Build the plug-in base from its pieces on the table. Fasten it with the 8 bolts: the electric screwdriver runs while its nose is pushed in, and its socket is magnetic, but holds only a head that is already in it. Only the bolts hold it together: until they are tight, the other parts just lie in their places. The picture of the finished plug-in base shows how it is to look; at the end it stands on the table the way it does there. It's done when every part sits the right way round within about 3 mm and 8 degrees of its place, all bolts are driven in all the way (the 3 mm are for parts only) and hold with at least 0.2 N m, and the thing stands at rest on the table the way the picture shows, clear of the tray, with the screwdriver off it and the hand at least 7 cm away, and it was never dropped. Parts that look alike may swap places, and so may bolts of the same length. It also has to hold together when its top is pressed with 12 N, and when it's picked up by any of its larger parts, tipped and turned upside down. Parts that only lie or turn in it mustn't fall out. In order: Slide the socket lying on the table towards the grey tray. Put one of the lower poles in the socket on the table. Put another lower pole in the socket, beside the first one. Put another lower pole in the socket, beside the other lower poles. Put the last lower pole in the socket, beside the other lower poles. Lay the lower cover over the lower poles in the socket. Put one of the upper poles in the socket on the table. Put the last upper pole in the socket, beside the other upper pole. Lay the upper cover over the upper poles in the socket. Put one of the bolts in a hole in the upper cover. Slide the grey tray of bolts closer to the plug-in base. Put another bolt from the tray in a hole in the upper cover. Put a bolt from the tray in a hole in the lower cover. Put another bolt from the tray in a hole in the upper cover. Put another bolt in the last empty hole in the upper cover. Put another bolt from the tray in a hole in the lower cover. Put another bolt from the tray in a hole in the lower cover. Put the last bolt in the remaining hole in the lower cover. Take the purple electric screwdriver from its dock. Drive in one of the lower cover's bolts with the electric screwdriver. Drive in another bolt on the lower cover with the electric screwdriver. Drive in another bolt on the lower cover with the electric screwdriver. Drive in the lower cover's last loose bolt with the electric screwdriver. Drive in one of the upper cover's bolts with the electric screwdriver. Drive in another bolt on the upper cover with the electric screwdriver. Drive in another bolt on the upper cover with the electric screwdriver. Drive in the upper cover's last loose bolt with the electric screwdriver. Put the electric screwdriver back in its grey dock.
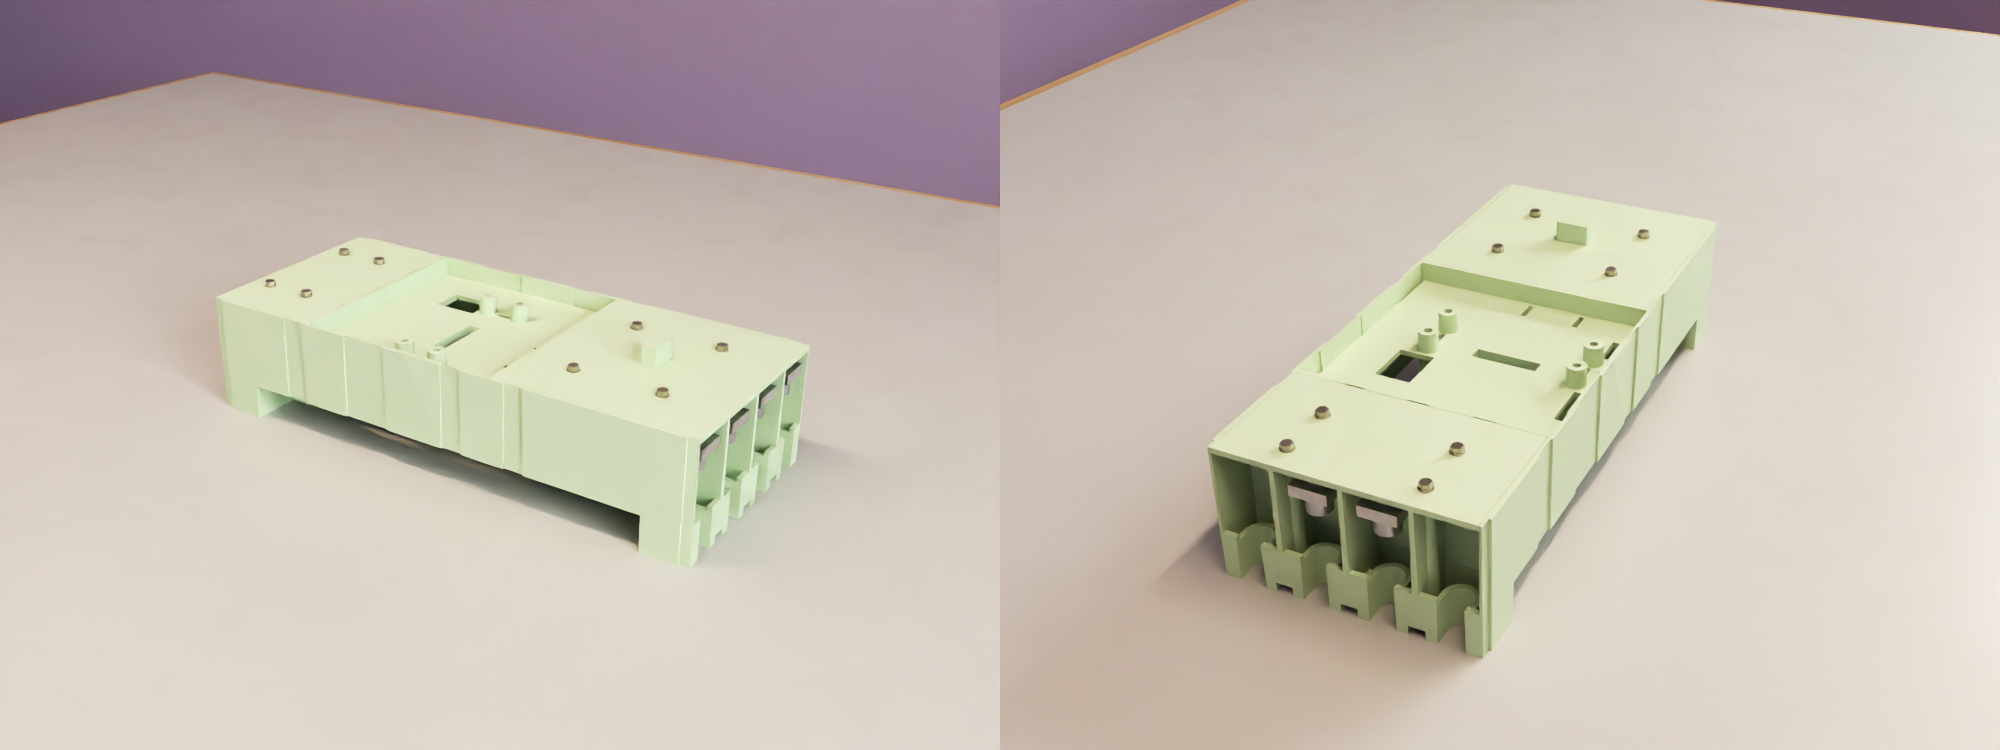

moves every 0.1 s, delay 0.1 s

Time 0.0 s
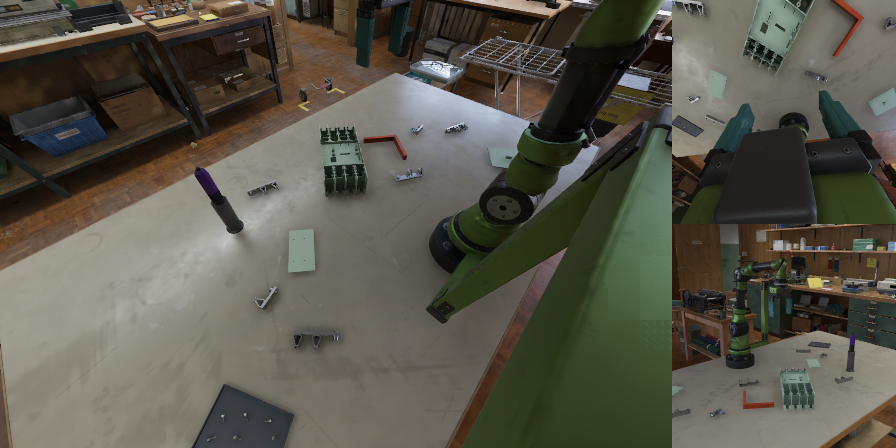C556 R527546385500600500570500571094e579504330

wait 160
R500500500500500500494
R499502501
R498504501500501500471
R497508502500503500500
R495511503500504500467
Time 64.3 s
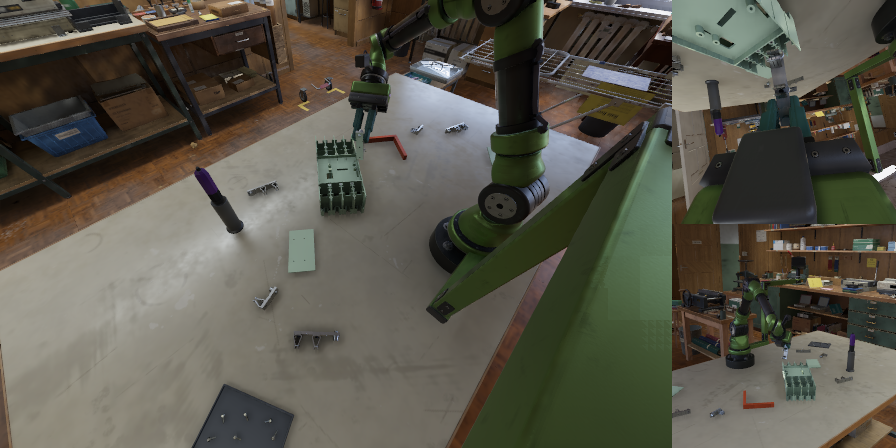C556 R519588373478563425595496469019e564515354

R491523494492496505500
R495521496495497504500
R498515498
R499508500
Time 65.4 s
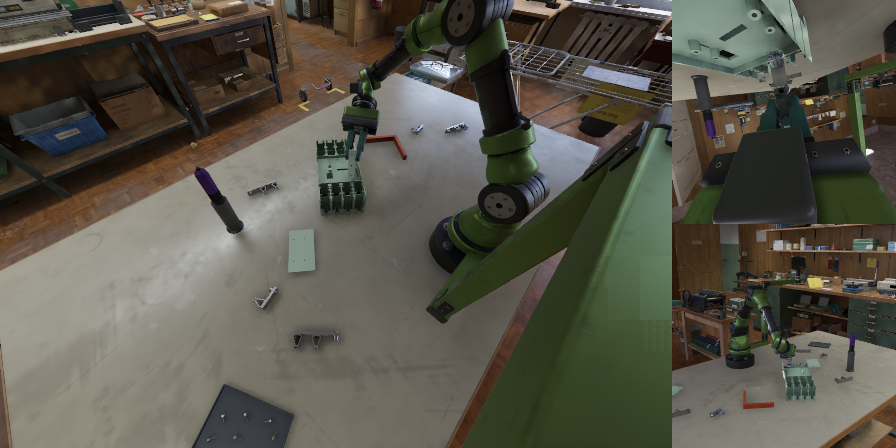C556 R515599371478553418597500475019e559523363

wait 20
R500501501
R500503501
R500505500
R500505500
R500504500
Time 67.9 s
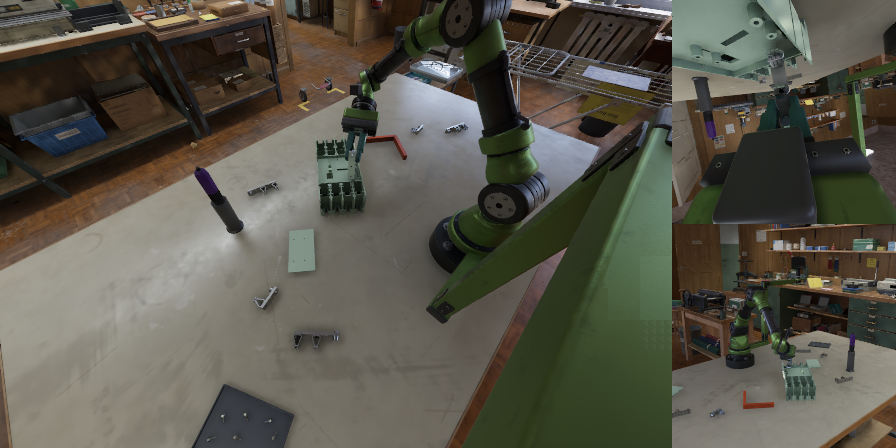C556 R515601371478553418597500475019e558524364

R500503500
R500502500
R500502500
hold
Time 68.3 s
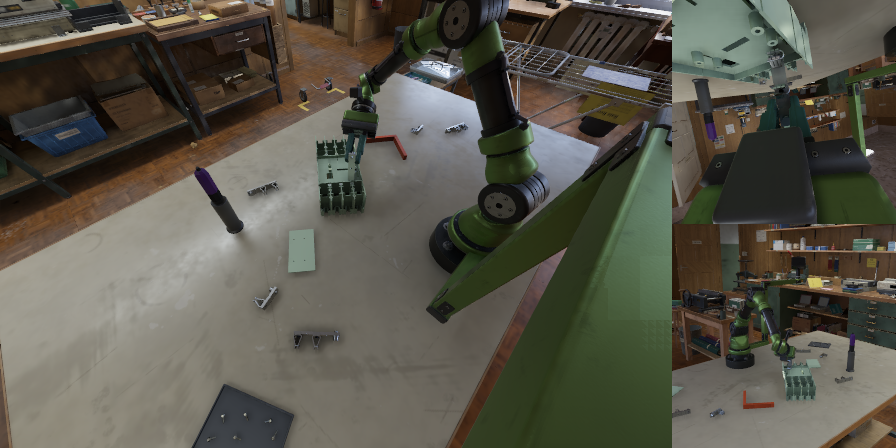C556 R515602371478553418597500475019e558525364

R500501500
hold
R500501501
R500502501
R500500500
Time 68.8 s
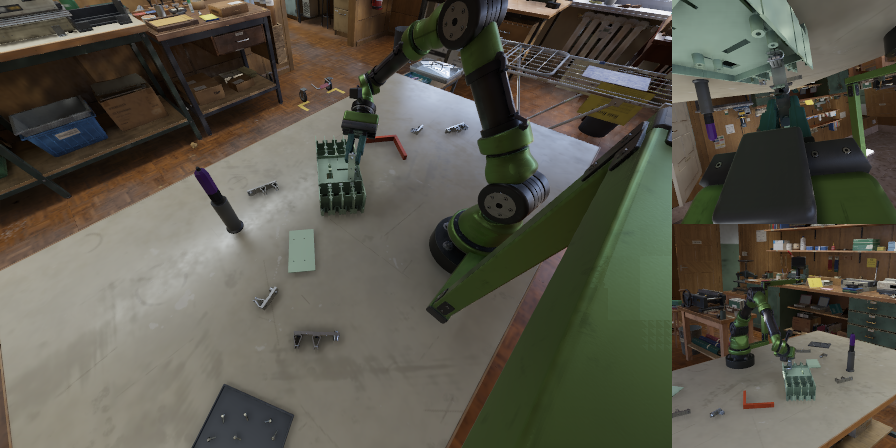C556 R515602371478552418597500475019e558525365

hold
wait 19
R500500500500500500524
hold
hold
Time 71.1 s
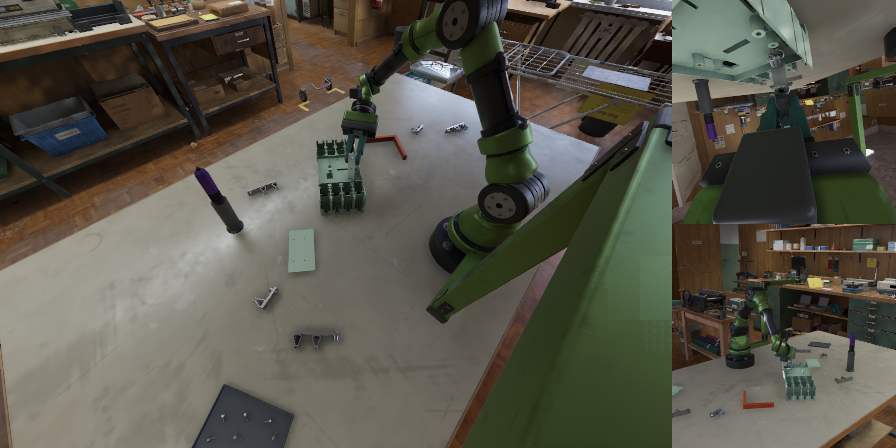C556 R515602371478553418597500475019e558525365

hold
hold
hold
R500499501
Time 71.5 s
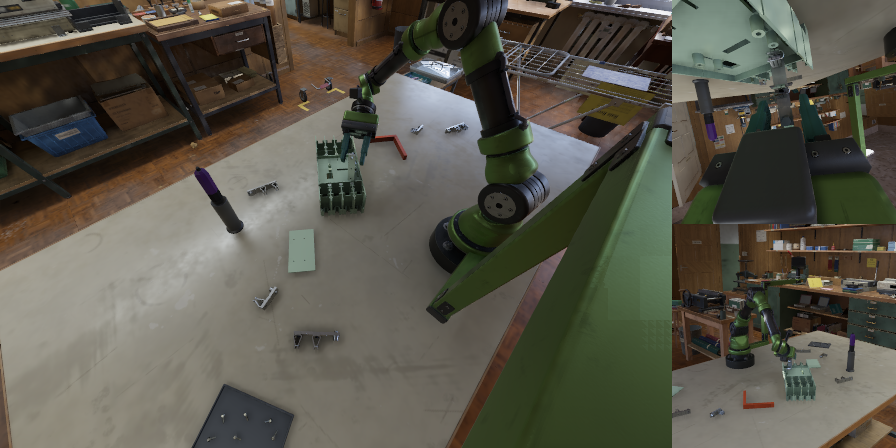C556 R515602371478553418597500475043e558525365

R501498504
R502495508
R503491513
R503487516501500500488
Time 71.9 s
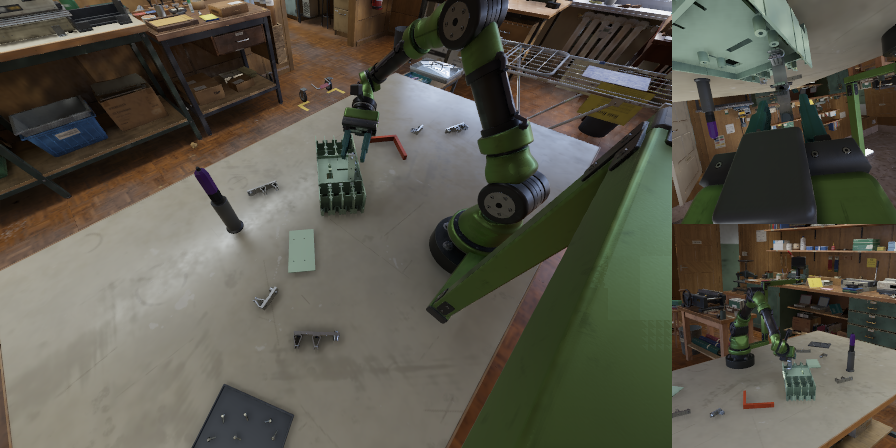C556 R516601374478553418597500475043e558525365

R503483514503500499500
R503478509507500498470
R501473503511500497500
R499471498515500496500
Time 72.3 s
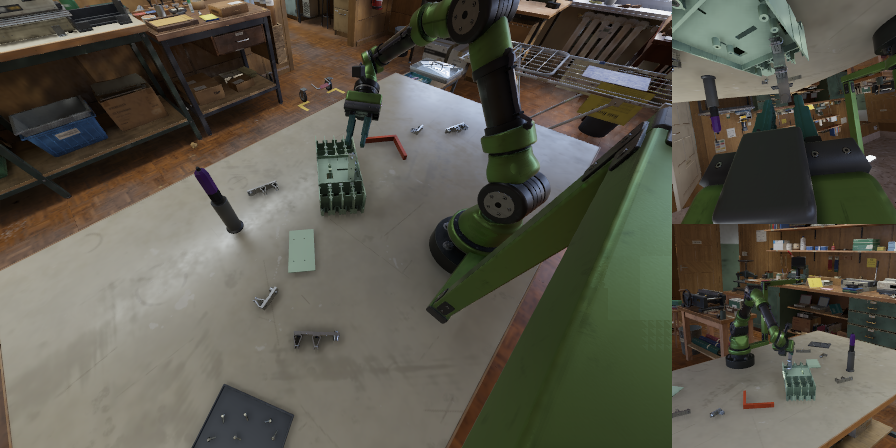C556 R517592379480559422597500474022e561523364

R498471495517500496500
R498472495517500495500
R498475495517500495500
R498477496518500495500
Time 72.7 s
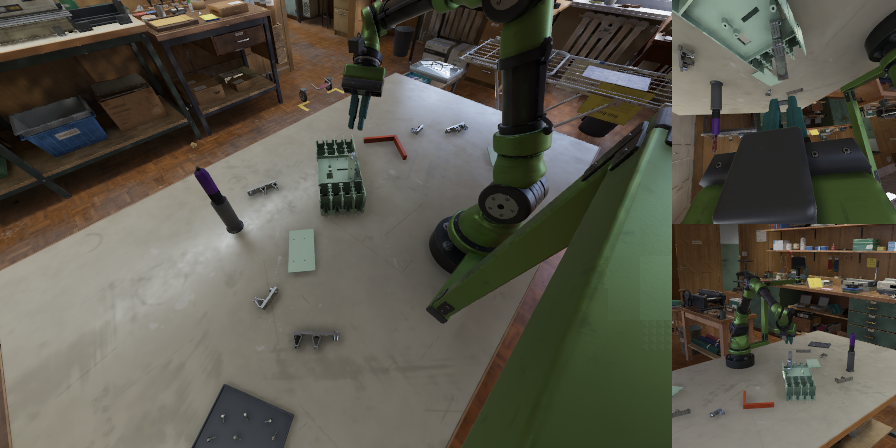C556 R516580377484578440597500474013e565513351

R498479496518500495500
R497481497518500496500
R498483496518500496500
R499483495518500495500
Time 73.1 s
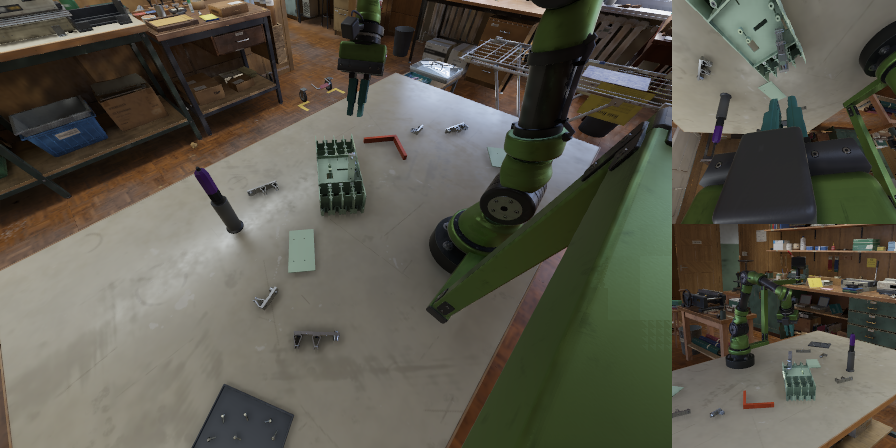C556 R515571375490593463597500474013e570507339

R499485496518500495500
R499486497518500495500
R499488496517500495500
R499491496517500495500
